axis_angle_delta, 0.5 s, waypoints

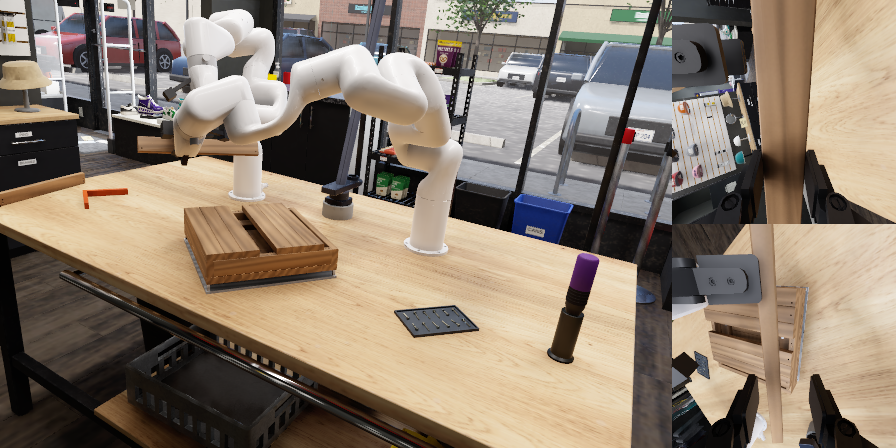R 368 -204 291, 22 37 -90, -48 -77 -43, 46. L 477 -199 260, -44 -77 -46, 28 37 -89, 37. Camera 1324 738 522, -82 -46 -34, -51 85 9

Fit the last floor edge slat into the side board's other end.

right position: 0.6 -10.4 1.4; rotation: 0.04 0.42 -0.91 22.7; gripper: 5.7
left position: -6.4 8.4 2.8; rotation: 0.15 -0.85 -0.50 32.2; gripper: 0.0
